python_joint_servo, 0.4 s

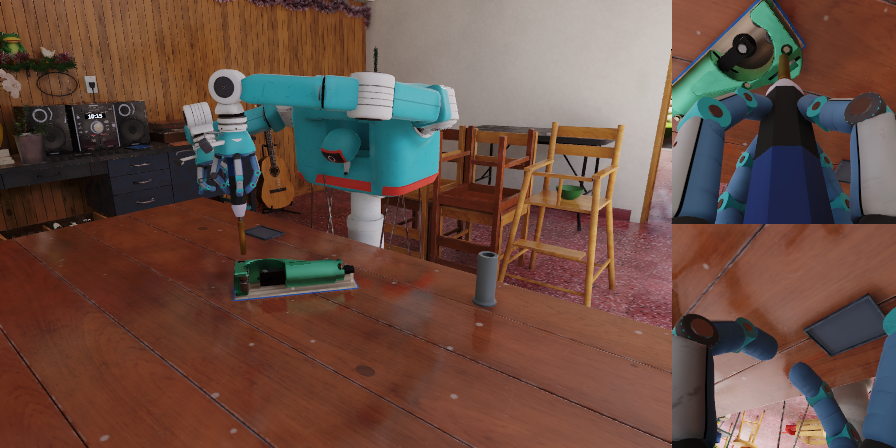R joints 52 56 -36 116 -92 95 62, 413 -209 919, -1 29 -96, -100 -1 0, 16, tips 0 -15 111, 92 0 112, 0 15 111, -97 0 108. L joints 97 29 -73 62 -83 95 22, 557 85 990, 0 0 -100, 86 -51 0, 25, tips 0 21 122, 19 0 123, 0 -17 122, -19 0 123. Torso joints 396. Base. Camera 1146 902 1216, -71 -64 -30, -67 75 -2
right.servo_j([0.908, 0.979, -0.630, 2.022, -1.606, 1.655, 1.086])
right.gripper.move(0.016)
right.move_thumb(0.000, -0.015, 0.111)
right.move_index(0.092, 0.000, 0.112)
right.move_middle(0.000, 0.015, 0.111)
right.move_ring(-0.097, 0.000, 0.108)
left.servo_j([1.697, 0.507, -1.273, 1.077, -1.453, 1.651, 0.387])
left.gripper.move(0.025)
left.move_thumb(0.000, 0.021, 0.122)
left.move_index(0.019, 0.000, 0.123)
left.move_middle(0.000, -0.017, 0.122)
left.move_ring(-0.019, 0.000, 0.123)
torso.move(0.396)
base.move(0.000, 0.000, 0.000)

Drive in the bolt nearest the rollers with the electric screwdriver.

right.servo_j([0.908, 0.979, -0.630, 2.023, -1.606, 1.654, 1.086])
right.move_thumb(0.000, -0.014, 0.111)
right.move_index(0.096, 0.000, 0.108)
right.move_middle(0.000, 0.014, 0.111)
left.servo_j([1.701, 0.493, -1.276, 1.049, -1.459, 1.646, 0.374])
left.gripper.move(0.010)
left.move_thumb(0.000, -0.005, 0.106)
left.move_index(-0.018, 0.000, 0.095)
left.move_middle(0.000, 0.018, 0.095)
left.move_ring(0.018, 0.000, 0.094)
